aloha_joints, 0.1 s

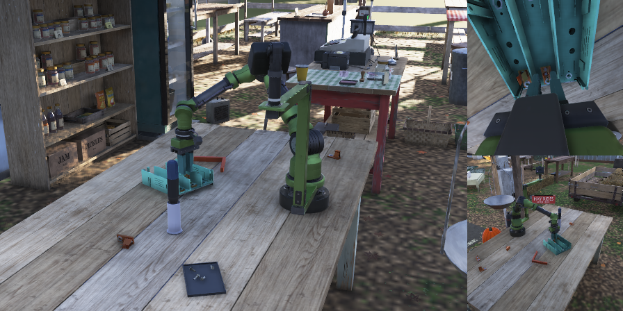R joints 38 44 56 100 -61 69 38, 435 16 72, 0 0 -100, -40 -91 0, 22. Camera -346 1702 771, 32 -89 -33, -94 -34 1
[0.671, 0.763, 0.985, 1.750, -1.061, 1.211, 0.656, 0.23]

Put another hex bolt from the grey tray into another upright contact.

[0.616, 0.747, 0.991, 1.679, -1.047, 1.288, 0.614, 0.42]
